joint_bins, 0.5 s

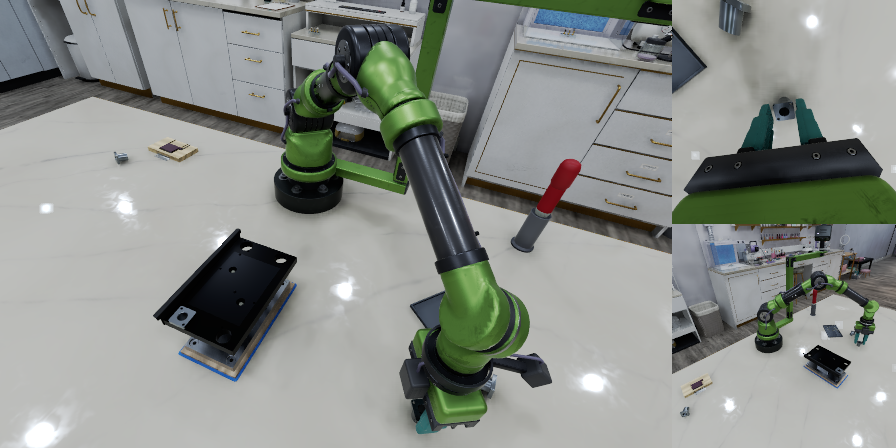R joints -42 52 1 69 -20 70 85, 400 366 33, 0 0 -100, 88 48 0, 34. Camera 607 294 500, -70 -25 -67, -38 92 6

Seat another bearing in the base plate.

128 121 127 130 127 133 127 0
